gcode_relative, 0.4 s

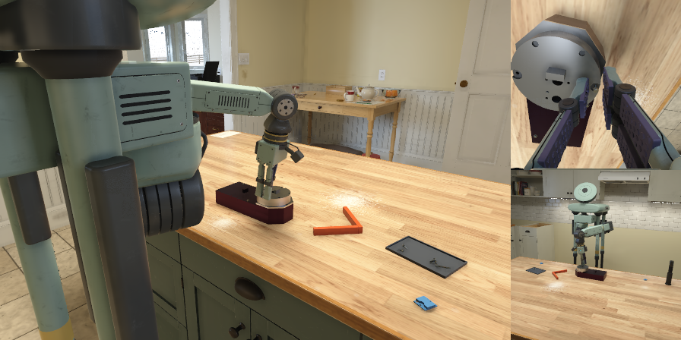R 676 195 856, -5 16 -99, -98 -22 2, 16. Base. Camera -3 -406 1222, 69 65 -32, 68 -73 -1

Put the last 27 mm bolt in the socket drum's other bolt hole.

G91 G1 X0.1 Y-0.2 Z3.8 A0.0 B0.0 C0.0 S15.3
